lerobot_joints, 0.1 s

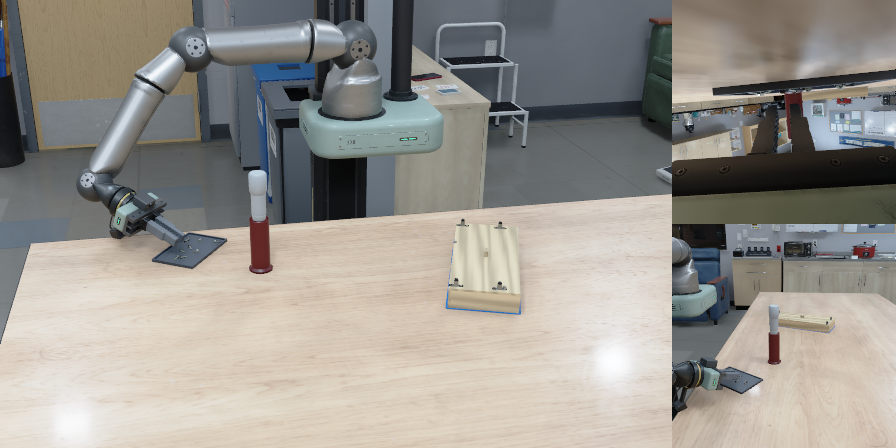R joints 81 82 16 62 35 85 37, 354 -439 34, 57 73 -37, -78 62 0, 12. Torso joints 565. Base. Camera 2040 -420 771, -90 17 -39, 19 98 0
{"j1.pos": 81.5, "j2.pos": 81.7, "j3.pos": 16.3, "j4.pos": 62.2, "j5.pos": 35.1, "j6.pos": 85.0, "j7.pos": 37.0, "grip.pos": 11, "t1.pos": 565.1, "forward.pos": 0.0, "left.pos": 0.0, "turn_left.pos": 0.0}

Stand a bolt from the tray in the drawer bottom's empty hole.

{"j1.pos": 81.5, "j2.pos": 82.8, "j3.pos": 16.3, "j4.pos": 62.2, "j5.pos": 35.5, "j6.pos": 83.8, "j7.pos": 36.6, "grip.pos": 11, "t1.pos": 565.1, "forward.pos": 0.0, "left.pos": 0.0, "turn_left.pos": 0.0}
